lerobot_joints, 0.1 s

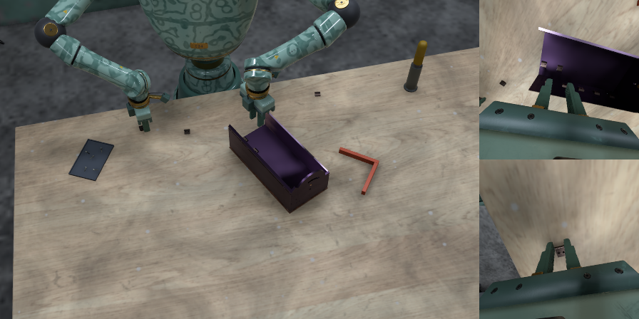R joints 80 38 -118 110 -139 71 -46, 361 -176 17, 0 0 -100, 94 34 0, 20. L joints 98 45 -109 109 111 -85 39, 447 205 171, 1 -2 -100, 76 65 -1, 27. Torso joints 349. Base. Camera 1641 265 1621, -58 -6 -81, -6 100 -3
{"right_j1.pos": 79.6, "right_j2.pos": 38.2, "right_j3.pos": -118.1, "right_j4.pos": 110.1, "right_j5.pos": -138.7, "right_j6.pos": 71.4, "right_j7.pos": -46.4, "right_grip.pos": 18, "left_j1.pos": 98.4, "left_j2.pos": 45.2, "left_j3.pos": -109.1, "left_j4.pos": 108.8, "left_j5.pos": 110.7, "left_j6.pos": -85.1, "left_j7.pos": 39.0, "left_grip.pos": 25, "t1.pos": 348.6, "forward.pos": 0.0, "left.pos": 0.0, "turn_left.pos": 0.0}

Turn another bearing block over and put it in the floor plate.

{"right_j1.pos": 81.4, "right_j2.pos": 40.7, "right_j3.pos": -116.4, "right_j4.pos": 113.5, "right_j5.pos": -136.9, "right_j6.pos": 72.0, "right_j7.pos": -45.7, "right_grip.pos": 9, "left_j1.pos": 95.6, "left_j2.pos": 48.9, "left_j3.pos": -106.3, "left_j4.pos": 111.6, "left_j5.pos": 110.0, "left_j6.pos": -77.9, "left_j7.pos": 40.1, "left_grip.pos": 25, "t1.pos": 348.7, "forward.pos": 0.1, "left.pos": -0.2, "turn_left.pos": 0.0}
